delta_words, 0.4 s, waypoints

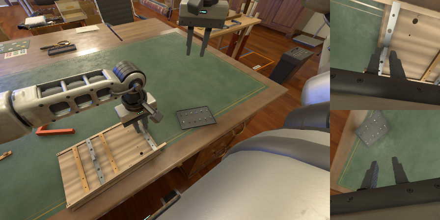R 93 204 405, 0 100 1, -98 -1 20, 30. L -82 404 261, 0 100 0, -82 0 -57, 20. Base. Head -34 50. Camera 462, 0 77 64, 100 0 0

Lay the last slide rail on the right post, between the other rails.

R right 0 L up 36 near 1 tipaway 0 B500500500 E502500
